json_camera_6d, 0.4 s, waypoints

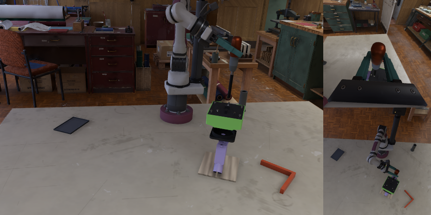R 257 -187 1012, 86 50 12, -10 39 -91, 34. Camera 674, 3 -91 -40
{"arm": {"position": [0.257, -0.187, 1.012], "rotation": [0.508, -0.770, -0.387, -0.103, 0.391, -0.914], "gripper": 0.034}}

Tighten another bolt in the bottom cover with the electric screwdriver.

{"arm": {"position": [0.257, -0.196, 1.008], "rotation": [0.501, -0.774, -0.388, -0.100, 0.393, -0.914], "gripper": 0.000}}
